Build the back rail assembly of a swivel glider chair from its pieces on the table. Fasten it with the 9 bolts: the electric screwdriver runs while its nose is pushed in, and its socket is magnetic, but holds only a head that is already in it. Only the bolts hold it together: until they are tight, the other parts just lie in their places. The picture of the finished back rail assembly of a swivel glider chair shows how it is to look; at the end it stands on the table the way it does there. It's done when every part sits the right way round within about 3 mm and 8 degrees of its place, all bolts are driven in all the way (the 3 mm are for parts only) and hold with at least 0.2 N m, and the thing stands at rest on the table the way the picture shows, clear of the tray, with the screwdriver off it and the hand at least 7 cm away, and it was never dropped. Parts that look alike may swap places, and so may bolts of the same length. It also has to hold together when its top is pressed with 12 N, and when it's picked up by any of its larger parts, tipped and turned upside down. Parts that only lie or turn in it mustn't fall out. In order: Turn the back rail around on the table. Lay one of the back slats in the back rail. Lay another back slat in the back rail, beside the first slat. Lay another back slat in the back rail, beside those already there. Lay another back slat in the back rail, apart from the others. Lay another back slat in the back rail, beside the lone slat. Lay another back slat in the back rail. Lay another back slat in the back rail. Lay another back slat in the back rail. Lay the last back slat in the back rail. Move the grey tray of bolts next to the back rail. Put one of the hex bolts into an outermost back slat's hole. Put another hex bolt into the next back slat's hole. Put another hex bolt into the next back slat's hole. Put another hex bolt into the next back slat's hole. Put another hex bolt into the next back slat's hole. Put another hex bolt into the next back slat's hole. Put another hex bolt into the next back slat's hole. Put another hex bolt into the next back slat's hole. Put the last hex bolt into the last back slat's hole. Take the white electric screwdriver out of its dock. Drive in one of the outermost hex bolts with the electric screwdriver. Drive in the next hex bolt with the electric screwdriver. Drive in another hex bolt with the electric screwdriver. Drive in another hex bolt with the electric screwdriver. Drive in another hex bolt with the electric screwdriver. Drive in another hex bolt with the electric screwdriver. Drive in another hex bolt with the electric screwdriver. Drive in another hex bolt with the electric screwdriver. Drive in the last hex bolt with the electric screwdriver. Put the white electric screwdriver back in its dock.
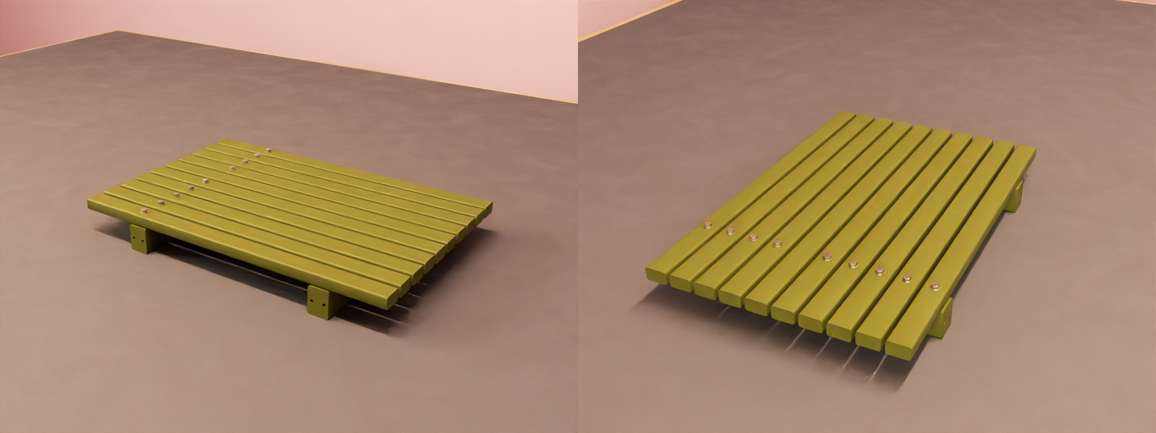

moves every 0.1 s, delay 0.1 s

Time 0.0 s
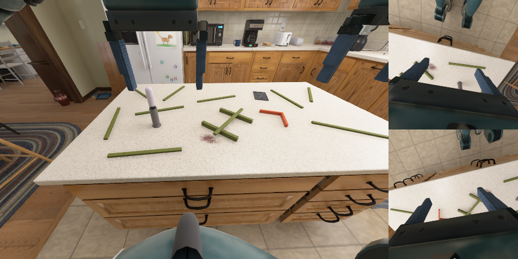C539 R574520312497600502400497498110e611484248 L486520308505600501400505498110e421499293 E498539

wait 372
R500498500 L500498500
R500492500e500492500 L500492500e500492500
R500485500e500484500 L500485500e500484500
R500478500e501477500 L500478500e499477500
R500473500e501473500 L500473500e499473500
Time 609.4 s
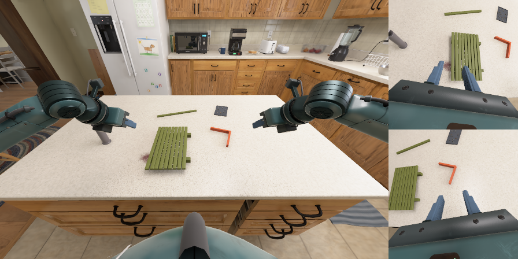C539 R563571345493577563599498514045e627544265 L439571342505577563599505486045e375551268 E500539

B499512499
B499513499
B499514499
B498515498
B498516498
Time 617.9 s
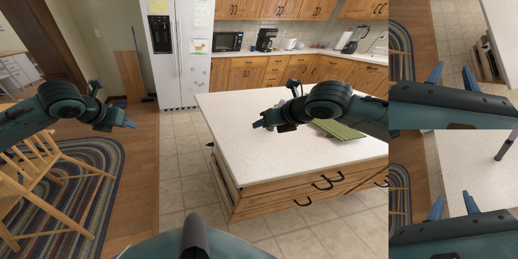C539 R563571345493577563599498514045e627544265 L439571342505577563599505486045e375551268 E500539

B498515499
B499514499
B499513499
B499512498
B499511499
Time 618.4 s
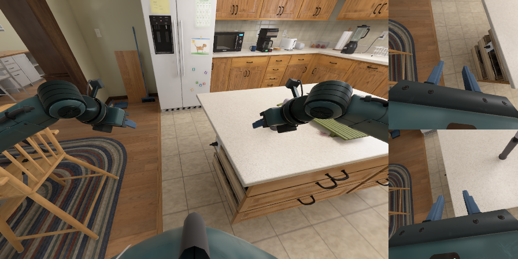C539 R563571345493577563599498514045e627544265 L439571342505577563599505486045e375551268 E500539

B499509499
B499508499
B499507499
B499506500
B499505500
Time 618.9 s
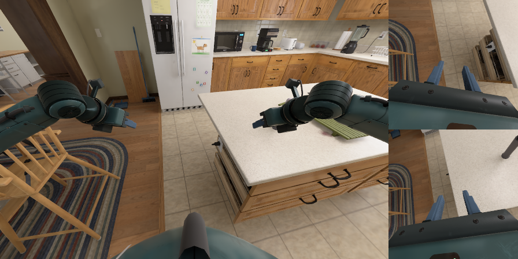C539 R563571345493577563599498514045e627544265 L439571342505577563599505486045e375551268 E500539

hold
B500502499
hold
B502501500
B507502499
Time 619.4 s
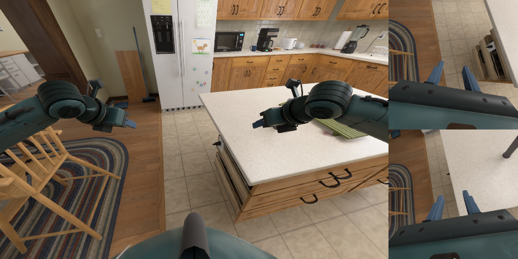C539 R563571345493577563599498514045e627544265 L438571342505577563599505486045e375551268 E500539

B512505498
B517507496
B522508495
B527510494
B532512494
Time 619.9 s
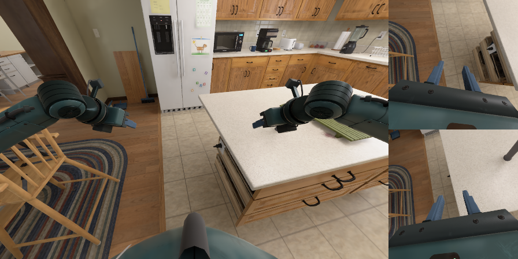C539 R563570345493577563599498514045e627544266 L439571342505577563599505486045e375551268 E500539

B536513493
B540515491
B545517490
B549518490
B552519489
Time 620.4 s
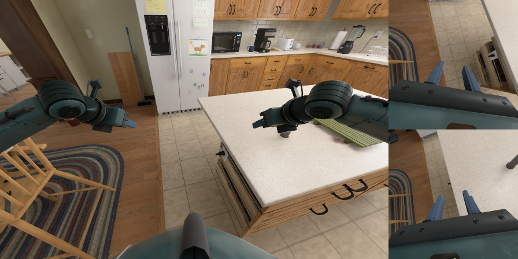C539 R563570345493577563599498514045e626544266 L438570342505577563599505486045e375551268 E500539

B555520488
B558521488
B562522487
B565523487
B566524486
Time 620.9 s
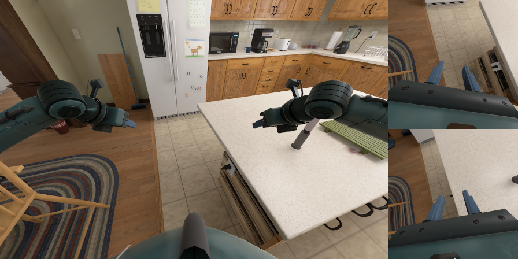C539 R563570345493577563599498514045e627544266 L439571342505577563599505486045e375551268 E500539

B567525486
B568525485
B570525485
B571526485
B571526485
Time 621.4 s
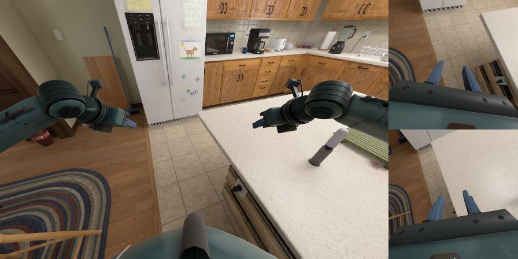C539 R563570345493577563599498514045e627544266 L439571342505577563599505486045e375551268 E500539

B571526485
B570525486
B569525486
B568525486
B567524486
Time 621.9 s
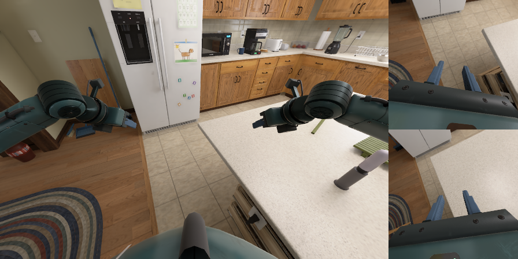C539 R563571345493577563599498514045e627544265 L439571342505577563599505486045e375551268 E500539

B565523486
B562522486
B559522487
B557521488
B553520489
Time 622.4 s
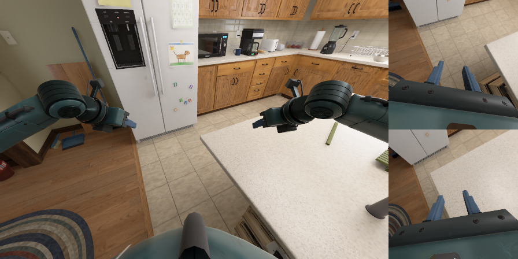C539 R563571345493577563599498514045e627544265 L438571342505577563599505486045e375551268 E500539

B549518490
B545516491
B541515491
B537514492
B533512493
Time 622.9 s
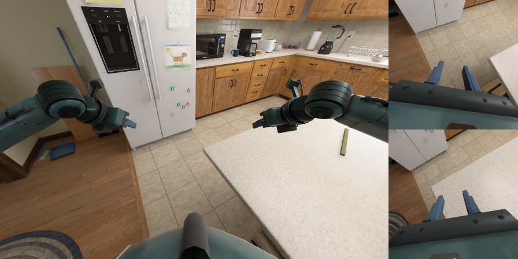C539 R563571345493577563599498514045e627544265 L439571342505577563599505485045e375551267 E500539

B528510494
B523509495
B518507496
B513505498
B508503499
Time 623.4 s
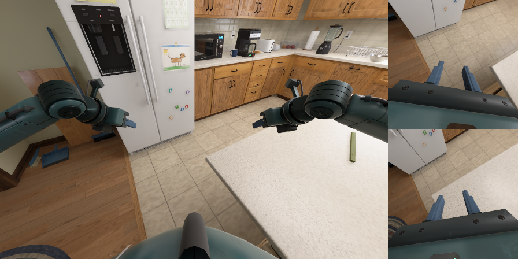C539 R563571345493577563599498514045e627544265 L439571342505577563599505486045e375551267 E500539

hold
hold
hold
hold
hold
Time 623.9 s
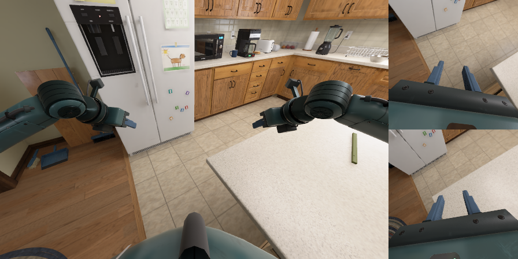C539 R563571345493577563599498514045e627544265 L439571342505577563599505486045e375551268 E500539

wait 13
R500503500 L500503500
R500510500e500510500 L500510500e500510500
R500517500e500518500 L500517500e500518500
R500523500e500524500 L500523500e500524501
R500526500e500528500 L500526500e500528501
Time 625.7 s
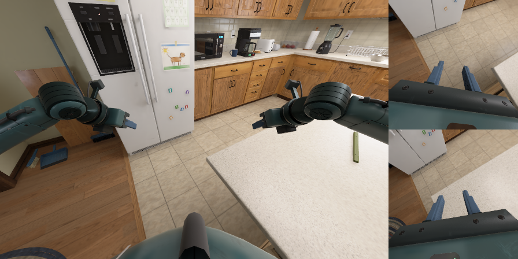C539 R563571345493577563599498514045e627546265 L439571342505577563599505486045e375553267 E500539

R500530500e500532500 L500530500e500532501
R500533500e500533501 L500533500e499533501
R500533500e500533501 L500534500e499533502
R500531500e501532501 L500531500e498532502
R500528500e501529502 L500528500e498529503
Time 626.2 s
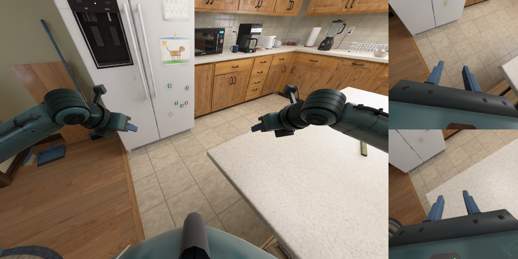C539 R564575345493577563599498514045e626548265 L438575342505577563599505486045e375556267 E500539

R500524500e501524502 L500523500e497524504
R500518500e502517502 L500517500e497518504
R500510500 L499510500e497511504
Re501504502
Le498501502
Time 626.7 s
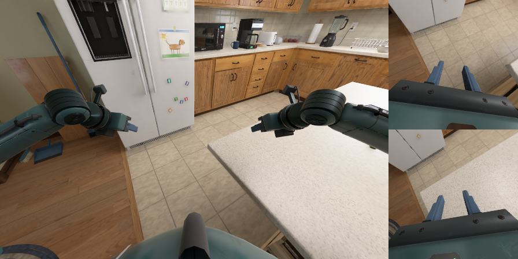C539 R564574345493577563599498514045e626548265 L439574342505577563599505486045e375554267 E500539

hold
hold
hold
E499500
E485500
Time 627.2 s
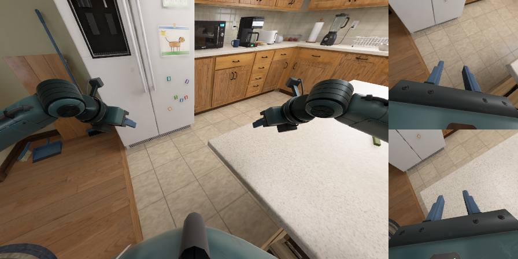C539 R563570345493577563599498514045e626544266 L438570342505577563599505486045e375551268 E500539

E458500
E427500
E408500
E409500
E432500
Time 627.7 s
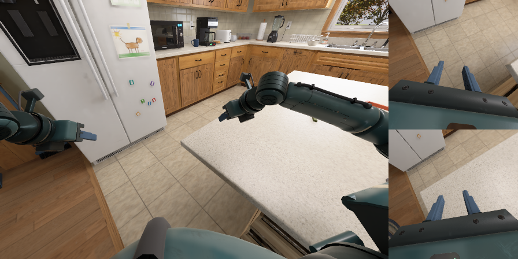C539 R526570358475577558591498542045e609544301 L407570319487577562599505515045e368551229 E483539

hold
hold
hold
hold
hold
hold
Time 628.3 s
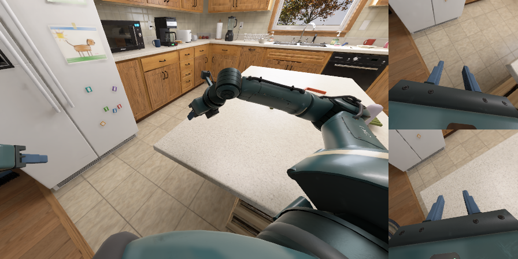C539 R501570361464577552581498558045e594544320 L392570301476577558594505533045e370551205 E472539

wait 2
R501500500
R505501503500501501500
R510502506501502501500
R519503512502505502500
R528504516502507503500
R537505521503509504500
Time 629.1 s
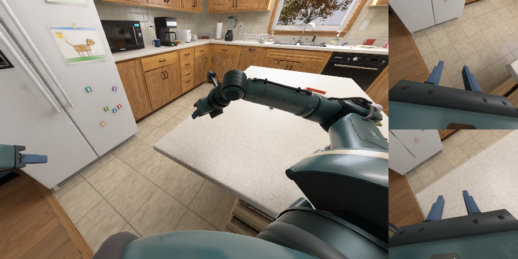C539 R508571364465576556584499554045e598544317 L392570301476577559594505533045e370551205 E472539

R542505524503510505500
R544505525503510505500
R545504526504510505500
R545505526504511505500
R546505525504511505500
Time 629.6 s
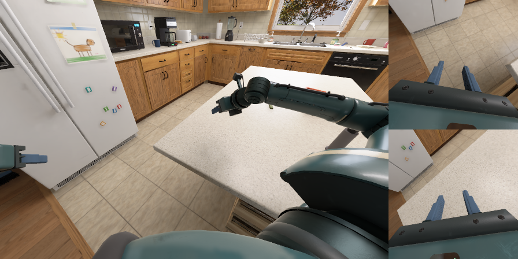C539 R531573377470569566593504538045e611540303 L392570301476577559594505533045e370551205 E472539

R546506524503511505500
R546506524503511505500
R545505525504510504500
R546505525504510503500
R546505523504511501500
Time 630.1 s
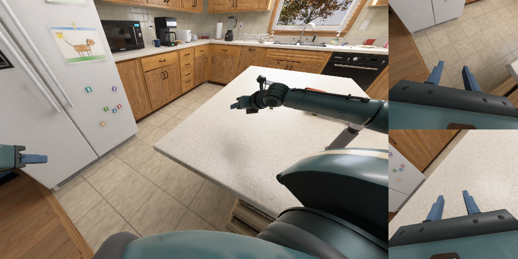C539 R555577390478562575597511520045e617536292 L392570301476577559594505533045e370551205 E472539

R547505522504511499500
R548505523503511498500
R548505525503511497500
R548506526503511496500
R548506525503512496500
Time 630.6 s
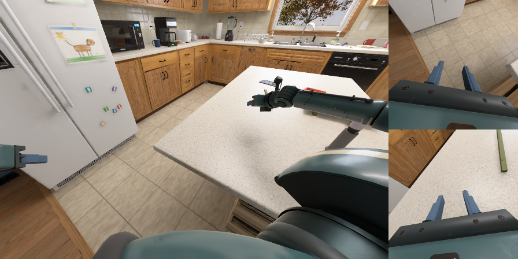C539 R581579403495557582600508500045e618534291 L392570301476577559594505533045e370551205 E472539

R548505524504512497500
R547506523504511497500
R547506523503511496500
R546505523503511496500
R542505521503510497500
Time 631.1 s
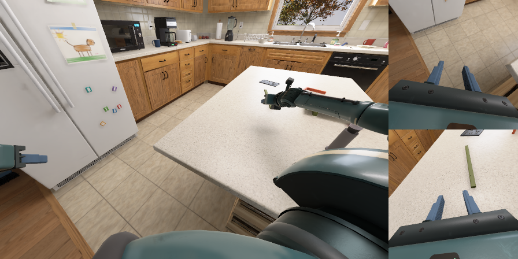C539 R607582415516552584598502480045e616538296 L392570301476577559594505533045e370551205 E472539

R537505518503509497500
R527504513502507498500e492505512
R518502508501504499500
R509500504501502499500
hold
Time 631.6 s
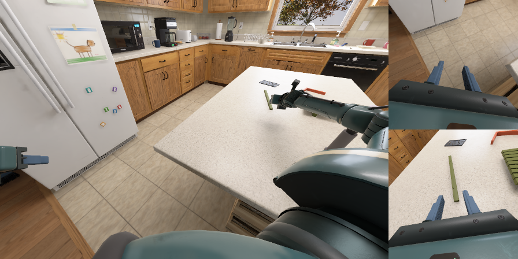C539 R623585422528548583595500468045e612543302 L392571301476577559594505533045e370551205 E472539

L500500500
hold
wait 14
R500500501500500500503
R501502504
R501505508500500500489
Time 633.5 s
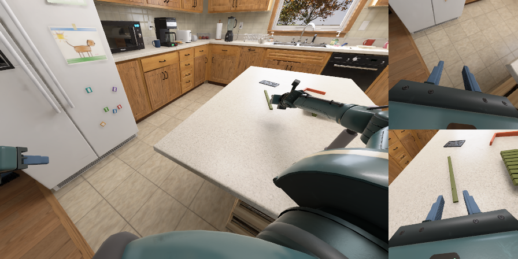C539 R623585422529548583595499468048e611543302 L392571301476577559594505533045e370551205 E472539

R503510515
R505513522500500500491
R505516524
R505517523
R505515519
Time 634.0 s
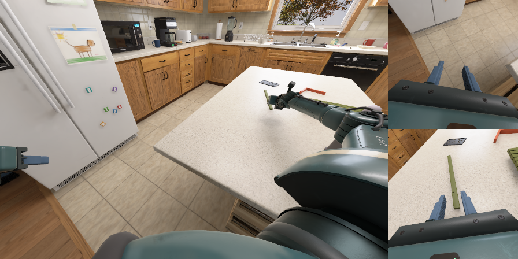C539 R625591431529548583595499468036e603549311 L392571301476577558594505533045e370551205 E472539

R503513514500500500500
R502512508
R501511504501500500497
R501508502500500500507
R500505501
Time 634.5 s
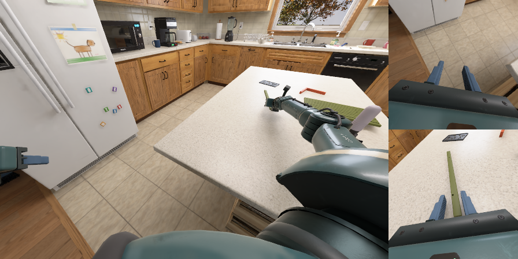C539 R626598437528548583595499468033e591555320 L392571301476577558594505533045e370551205 E472539

R499503501
hold
hold
R500500500500500500477
hold
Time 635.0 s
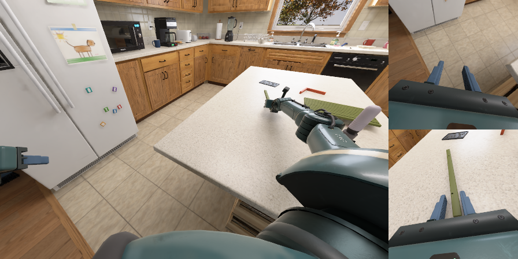C539 R626600438528548583595499468033e589556321 L392571301476577558594505533045e370551205 E472539

hold
hold
hold
hold
R499500500500500500492
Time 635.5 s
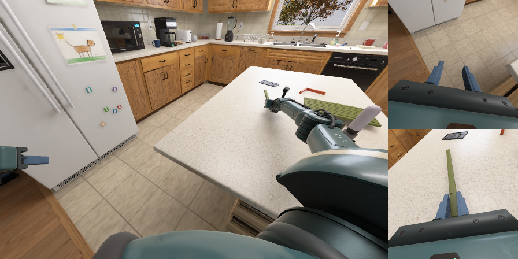C539 R626600438528548583595499468017e589556321 L392571301476577559594505533045e370551205 E472539

hold
hold
hold
hold
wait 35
R500497500
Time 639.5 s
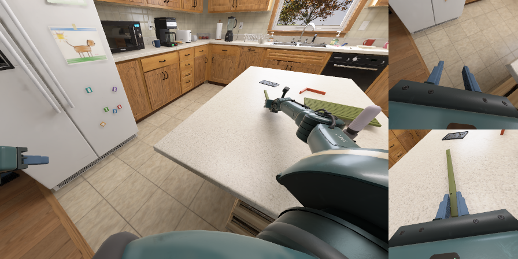C539 R626600438528548583595499468016e589556321 L392571301476577558594505533045e370551205 E472539

R501492500
R501483500
R500476499
R496471497501499500500
R490469494501497500500
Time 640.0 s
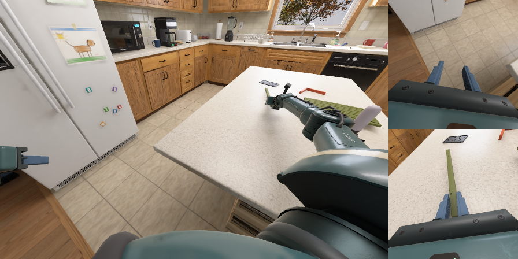C539 R626594438528549583595499468016e593553319 L392571301476577558594505533045e370551205 E472539

R480472489501495500500
R471478484501494500500
R463486478501492501500
R457491474501490501500
R454494472501490500500
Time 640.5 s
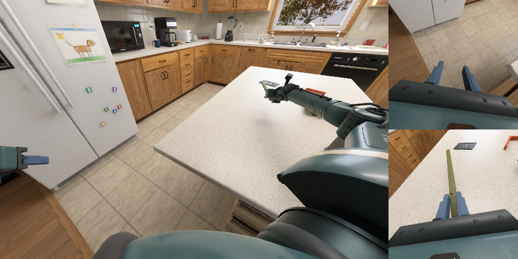C539 R614581431521547586597500476016e607545308 L392571301476577558594505533045e370551205 E472539

R453496472501490500500
R453496472500490500500
R454495472500489501500
R456494472501490501500
R456493472501490500500
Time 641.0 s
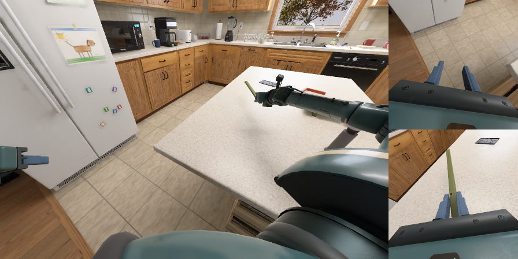C539 R587577415503546589600500496016e616538296 L392571301476577558594505533045e370551205 E472539

R454494473501490500500
R453496472500489500500
R453496472500489500500
R454494472501490501500
R455493473501490501500
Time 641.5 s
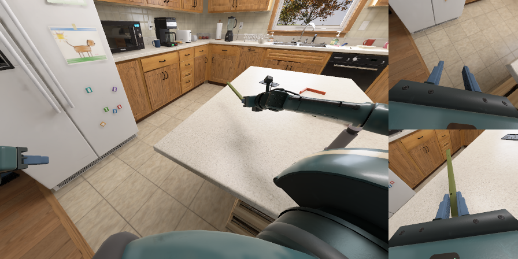C539 R565574401488545588599500513016e617536293 L392571301476577558594505533045e370551205 E472539

R455493473501490500500
R455493473501490500500
R456494473501490500500
R455494473501490500500
R455495473501490501500
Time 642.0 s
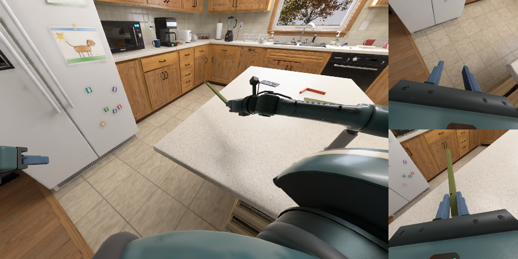C539 R541571387472544586595500531016e616537295 L392571301476577558594505533045e370551205 E472539

R454495472501490501500
R455495472501490500500
R454494471501490500500e487509519
R456493472501490501500
R461493475501491501500
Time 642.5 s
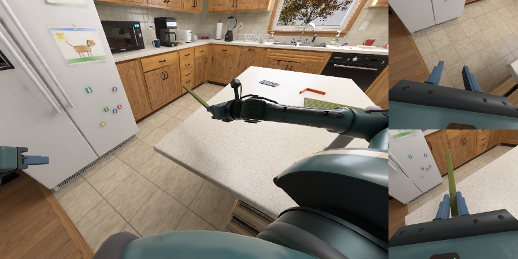C539 R516568372457543580588500547016e611542303 L392572301476577558594505533045e370551205 E472539

R468495480500493500500
R477496486500495500500e488505514
R486498492501497500500
R494499497
hold
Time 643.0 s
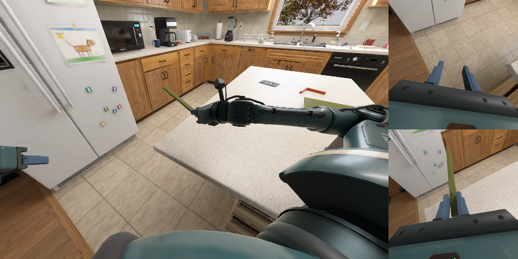C539 R501565363448542575582499557016e604545311 L392571301476577558594505533045e370551205 E472539

hold
hold
hold
R501498500 L500498500
R500492500e501492499 L500493500e500491499
R500484500e501483499 L500485500e500483499
